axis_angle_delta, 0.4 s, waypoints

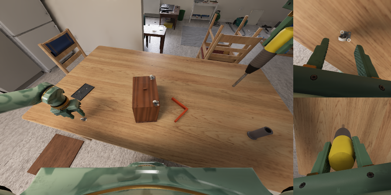R 447 -389 441, -1 9 -100, 99 13 0, 37. L 397 403 62, 0 0 -100, 28 -96 0, 48. Base. Head 0 54. Camera 147 0 586, 59 0 -81, 0 -100 0

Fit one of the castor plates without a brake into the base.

right position: 0.0 0.0 0.2; rotation: -0.34 0.91 -0.21 0.4; gripper: 0.0
left position: -0.1 0.0 -1.8; rotation: 0.00 0.01 1.00 8.2
base: 0.0 0.0 0.0
head: 0.0 -0.1
